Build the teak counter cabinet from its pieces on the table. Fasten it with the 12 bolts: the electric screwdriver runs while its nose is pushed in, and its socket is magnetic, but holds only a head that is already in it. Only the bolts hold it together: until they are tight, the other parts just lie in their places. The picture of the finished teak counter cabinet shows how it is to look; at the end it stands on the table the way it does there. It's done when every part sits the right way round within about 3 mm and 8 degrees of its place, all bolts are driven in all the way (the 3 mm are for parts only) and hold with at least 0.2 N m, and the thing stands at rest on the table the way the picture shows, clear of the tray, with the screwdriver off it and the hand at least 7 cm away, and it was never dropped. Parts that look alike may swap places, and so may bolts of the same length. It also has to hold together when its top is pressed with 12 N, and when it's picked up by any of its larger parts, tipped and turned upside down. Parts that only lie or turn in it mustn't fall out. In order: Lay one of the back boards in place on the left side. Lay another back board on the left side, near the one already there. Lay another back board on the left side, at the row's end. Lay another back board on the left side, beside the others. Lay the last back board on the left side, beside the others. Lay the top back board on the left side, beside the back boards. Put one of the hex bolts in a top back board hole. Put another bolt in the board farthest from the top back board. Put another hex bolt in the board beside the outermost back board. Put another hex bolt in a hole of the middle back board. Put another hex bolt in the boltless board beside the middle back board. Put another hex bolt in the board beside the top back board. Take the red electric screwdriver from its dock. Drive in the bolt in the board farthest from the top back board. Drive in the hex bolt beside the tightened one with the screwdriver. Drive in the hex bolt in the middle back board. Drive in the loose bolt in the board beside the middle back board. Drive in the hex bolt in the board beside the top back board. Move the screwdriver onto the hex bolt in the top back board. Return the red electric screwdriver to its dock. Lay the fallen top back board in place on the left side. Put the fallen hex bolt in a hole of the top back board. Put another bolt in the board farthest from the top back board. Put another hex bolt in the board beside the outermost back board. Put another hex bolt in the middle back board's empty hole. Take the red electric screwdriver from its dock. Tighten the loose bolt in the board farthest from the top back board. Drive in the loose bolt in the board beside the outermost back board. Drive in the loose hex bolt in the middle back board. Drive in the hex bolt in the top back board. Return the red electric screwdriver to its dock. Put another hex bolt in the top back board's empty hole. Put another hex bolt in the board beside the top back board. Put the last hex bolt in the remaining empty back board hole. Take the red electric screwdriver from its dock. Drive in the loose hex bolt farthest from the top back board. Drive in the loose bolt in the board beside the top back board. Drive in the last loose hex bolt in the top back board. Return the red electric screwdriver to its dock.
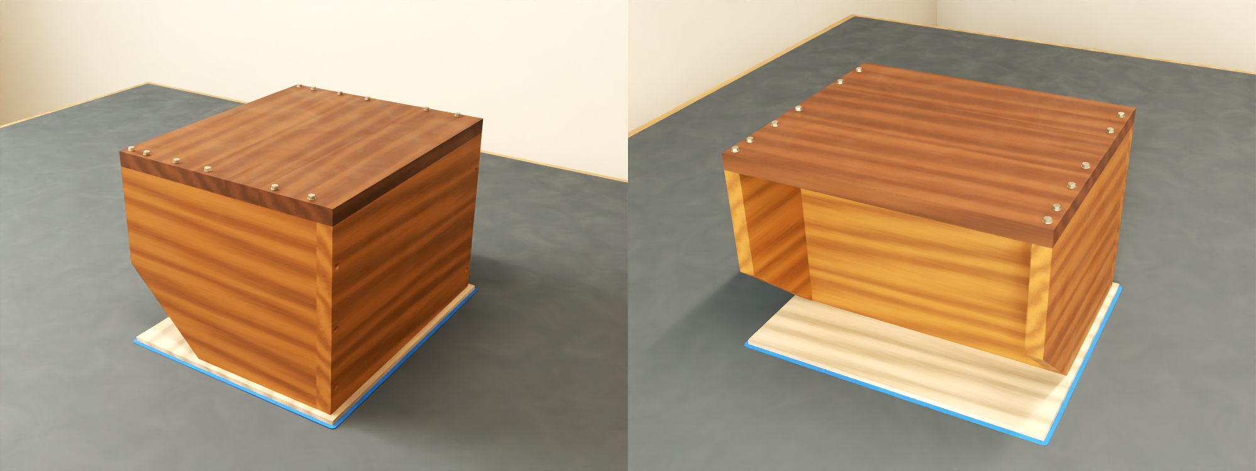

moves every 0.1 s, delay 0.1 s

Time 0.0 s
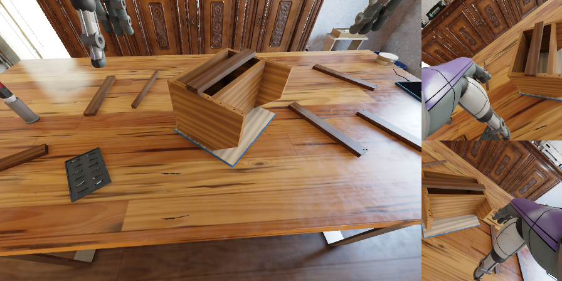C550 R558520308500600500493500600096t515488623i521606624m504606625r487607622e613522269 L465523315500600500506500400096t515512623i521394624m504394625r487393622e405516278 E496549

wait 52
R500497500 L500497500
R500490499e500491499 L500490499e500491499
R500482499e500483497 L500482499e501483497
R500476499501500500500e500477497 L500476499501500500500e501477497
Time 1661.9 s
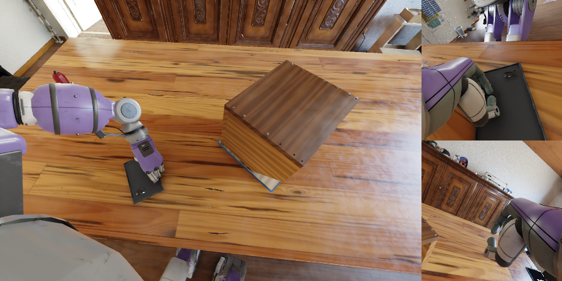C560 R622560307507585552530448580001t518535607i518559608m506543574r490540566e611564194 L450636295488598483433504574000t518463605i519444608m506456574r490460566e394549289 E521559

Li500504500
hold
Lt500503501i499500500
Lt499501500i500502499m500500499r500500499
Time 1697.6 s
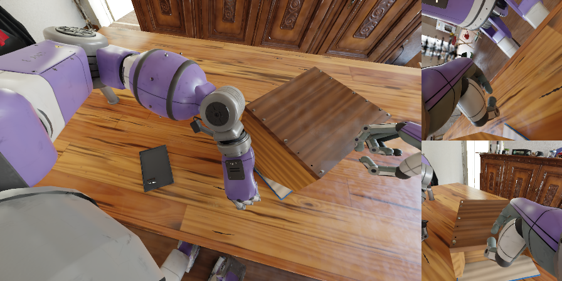C560 R574578284447584511486479597001t518535607i518559608m506543574r490540566e605566186 L521607274543590503511492599001t518465607i518441608m507457574r490460566e439551323 E529560

L465524505500497518500
L463523506500496517500
L459523508499495517500
L457520508498494516500
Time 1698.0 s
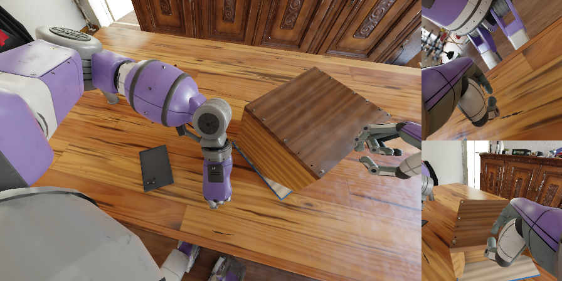C560 R574578284447584511486479597001t518535607i518559608m506543574r490540566e605566186 L503618277517598505508494600001t518465607i518441608m507457574r490460566e435551322 E529560

L458517509497494514500e477496493
L459515511496493512500
L459513513495493511500
L458511515494492510500
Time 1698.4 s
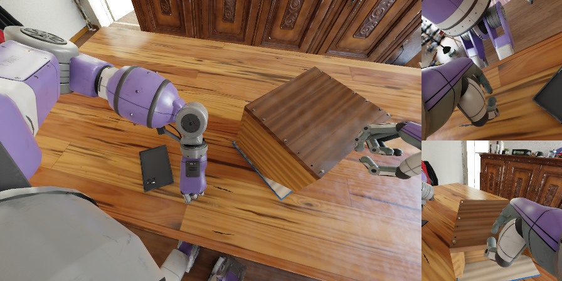C560 R574578284447584511486479597001t518535607i518559608m506543574r490540566e605566186 L484626281497600500498500600001t518465607i518441608m507457574r490460566e424550318 E529560

L457509516493492509500
L457507516492492508500
L462505515492493506500e481491490
L472503512495495504500
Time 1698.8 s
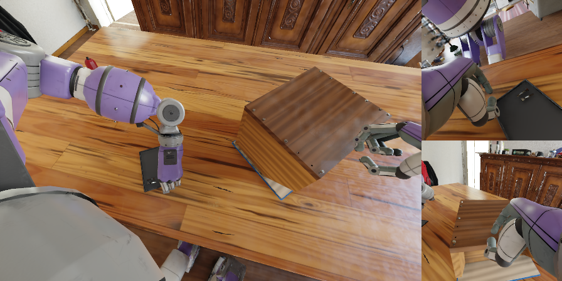C560 R574578284447584511486479597001t518535607i518559608m506543574r490540566e605566186 L465629287486598487486511598001t518465607i518441608m507457574r490460566e413547312 E529560

L483502507497497503500
L492501503
hold
hold
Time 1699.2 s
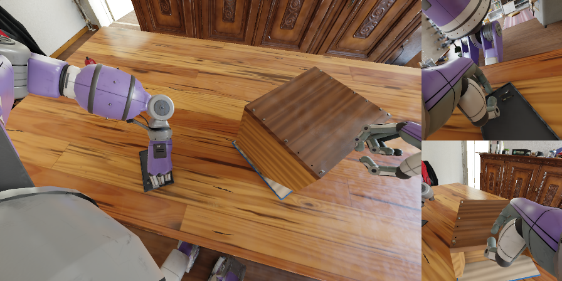C560 R574578284447584511486479597001t518535607i518559608m506543574r490540566e605566186 L459630290483597483481514597001t518465607i518441608m507457574r490460566e409545310 E529560

hold
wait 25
L497502499
L493504499
L490507498
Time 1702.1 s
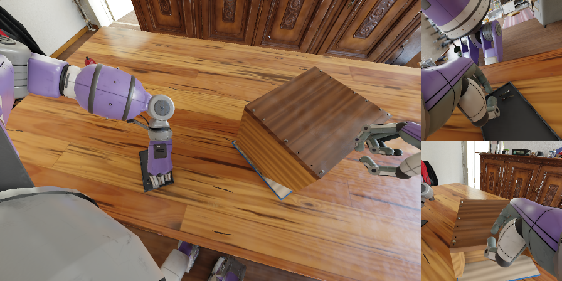C560 R574578284447584511486479597001t518535607i518559608m506543574r490540566e605566186 L458630290483597483482514597001t518465607i518441608m507457574r490460566e409545310 E529560

L488509498500499500500
L490508498
L493507498
L497506499
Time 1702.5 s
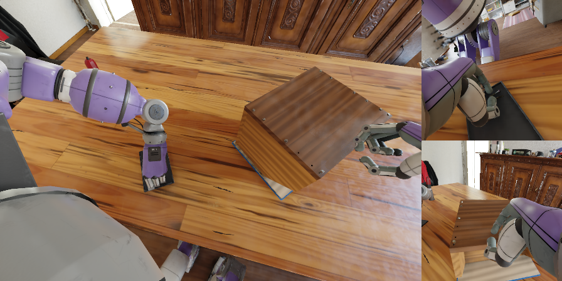C560 R574578284447584511486479597001t518535607i518559608m506543574r490540566e606566186 L454634289483597483481514597001t518465607i518441608m507457574r490460566e407545308 E529560

L499505500
L500504500
L500503501
hold
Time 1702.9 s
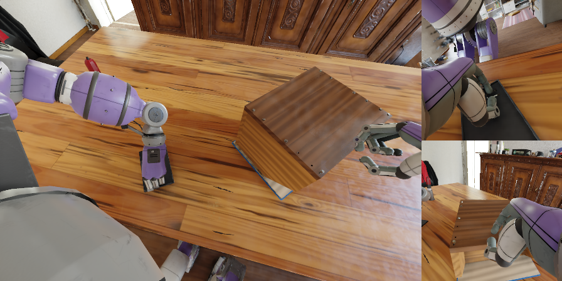C560 R574578284447584511486479597001t518535607i518559608m506543574r490540566e605566186 L453636289483597483481514597001t518465606i518441607m507457574r490460566e407546308 E529560

Lt499501501
hold
Lt499502501
hold
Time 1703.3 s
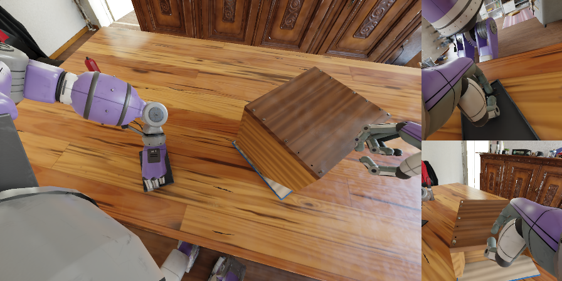C560 R574578284447584511486479597001t518535607i518559608m506543574r490540566e605566186 L453636289483597483481514597000t518464606i518441607m507457574r490460566e407546308 E529560

Li499499502
Lt499497501i500504501
hold
Lt499496501i500504501
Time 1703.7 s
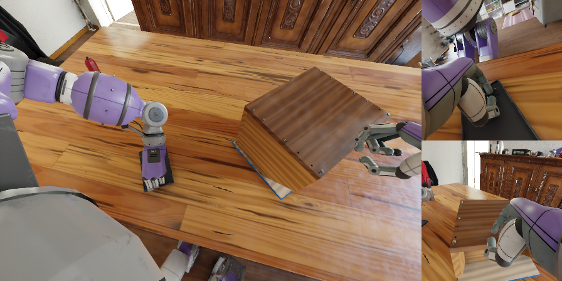C560 R574578284447584511486479597001t518535607i518559608m506543574r490540566e605566186 L453636289483597483481514597000t518463606i519444607m507457574r490460566e407546308 E529560

Lt500498500i500504500
Lt500497500i500503501
Lt500497500i500499500
Lt500500499i500501499m499500499
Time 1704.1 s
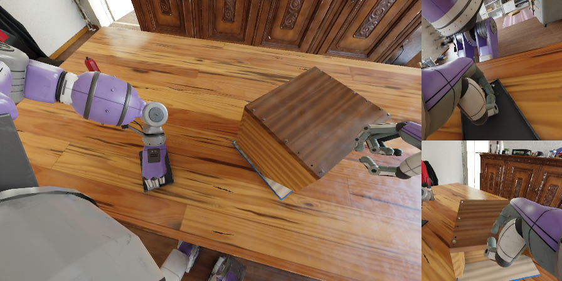C560 R574578284447584511486479597001t518535607i518559608m506543574r490540566e605566186 L453636289483597483481514597000t517460606i519447608m507457574r490460566e407546308 E529560

Li500502498m500500497r500500497
Li500504499
Lm500500497r500500497
L500501500i500502499m500500497r500499497
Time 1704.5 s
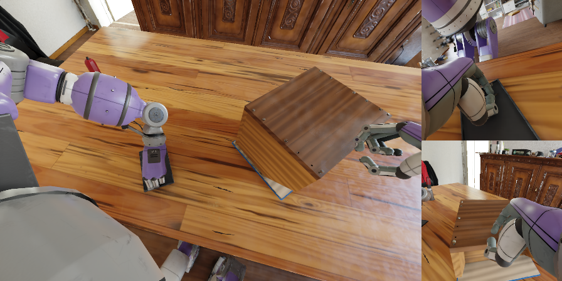C560 R574578284447584511486479597001t518535607i518559608m506543574r490540566e605566186 L453636289483597483481514597000t517460605i519447607m507457572r490460563e407546308 E529560

Lt500499500
Lm500500498
hold
L500500501
L499499502
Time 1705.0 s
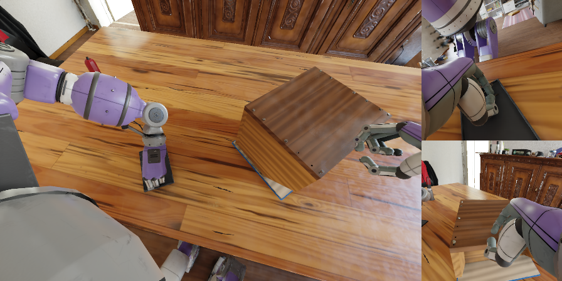C560 R574578284447584511486479597001t518535607i518559608m506543574r490540566e605566186 L453636289483597483481514597000t517461605i519447607m507456569r490459561e407546308 E529560

L499499505
L499499507
L499500507
L498500507
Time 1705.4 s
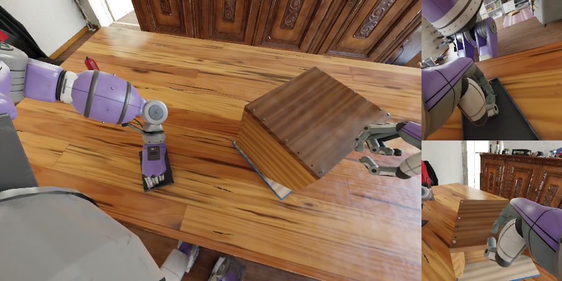C560 R574578284447584511486479597001t518535607i518559608m506543574r490540566e605566186 L453636291483597483481514597000t517461605i519448607m507456569r490459561e407546308 E529560

L498500508
L498500508
L499500508
L499500507i500501500
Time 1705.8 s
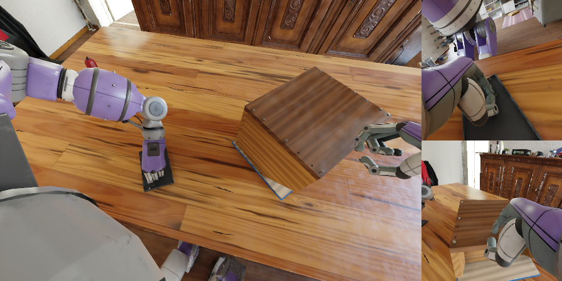C560 R574578284447584511486479597001t518535607i518559608m506543574r490540566e605566186 L452636294483597483481514597000t517461605i519448607m507456569r490459561e407546309 E529560

L499500506t500501500i500499500
L499500504
Lt500502500i500498500
Lt500504500i499494500m500500502r500501502
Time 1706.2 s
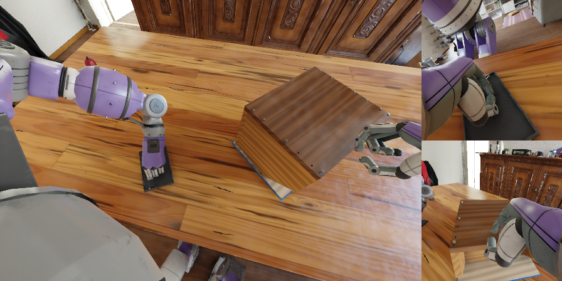C560 R574578284447584511486479597001t518535607i518559608m506543574r490540566e605566186 L451636297483597483481514597000t517462605i519447607m507456569r490459561e408546309 E529560

Lr500501503
Lt500502501m500500502r500501504
Lm500500502
L500498500m500500502r500500502
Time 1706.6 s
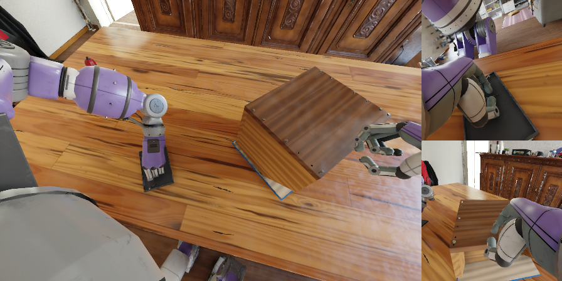C560 R574578284447584511486479597001t518535607i518559608m506543574r490540566e605566186 L451636297483597483481514597001t517465606i518441607m507456571r490460564e408546309 E529560

L501495500m500500502
L506492501503500501500m500500502
L511490502506500501500
L513491502506500501500
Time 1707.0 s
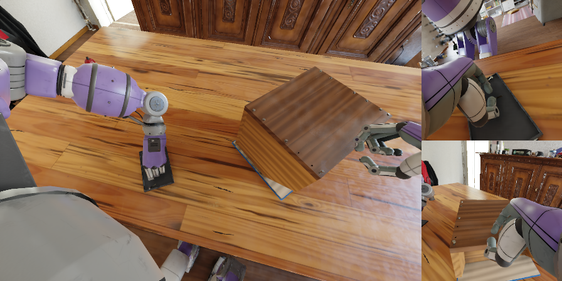C560 R574578284447584511486479597001t518535607i518559608m506543574r490540566e606566186 L453633297482597486481511598001t517465606i518441607m507457573r490460566e407545309 E529560

L512492502505500501500
L508495501504500501500
hold
L500500500m499500501
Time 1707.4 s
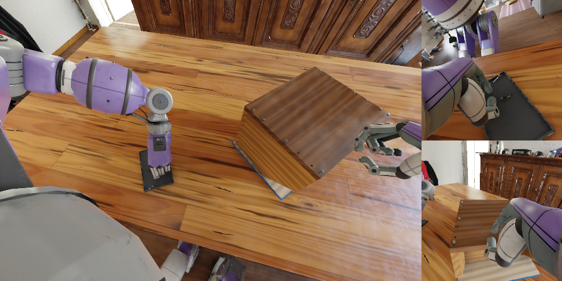C560 R574578284447584511486479597001t518535607i518559608m506543574r490540566e605566186 L457630298481598493480503598001t517465606i518441607m507457573r490460566e408544310 E529560

hold
hold
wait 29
L497502500
L494504499
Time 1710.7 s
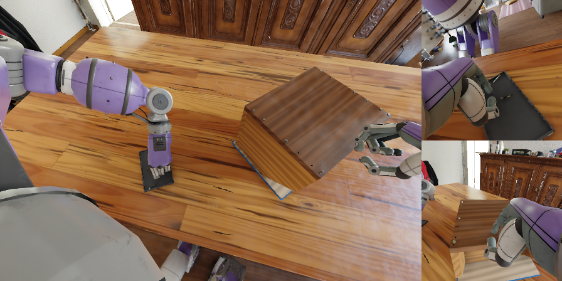C560 R574578284447584511486479597001t518535607i518559608m506543574r490540566e605566186 L457630298481598493480504598001t517465606i518441607m506457574r490460566e408544310 E529560

L490507498499501500500
L487509497
L490509498e498498499
L494508499
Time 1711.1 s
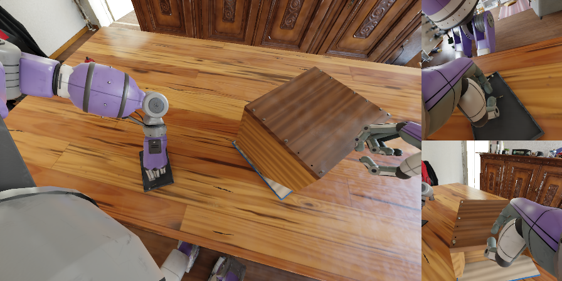C560 R574578284447584511486479597001t518535607i518559608m506543574r490540566e605566186 L452634297481598492481505598001t517465606i518441607m506457574r490460566e406544308 E529560

L498506500
L500505500
L500504500
L500503500
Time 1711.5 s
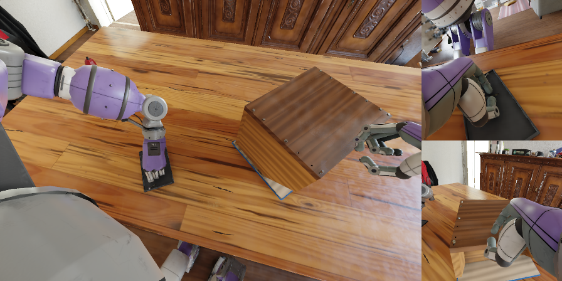C560 R574578284447584511486479597001t518535607i518559608m506543574r490540566e605566186 L452636297481598492481504598001t517465606i518441607m506457574r490460566e407544309 E529560

L500503500t500501501
hold
Lt500502502
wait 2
Lt499500502i500502500
Lt499497502i500504501
hold
Lt500497501i501505500
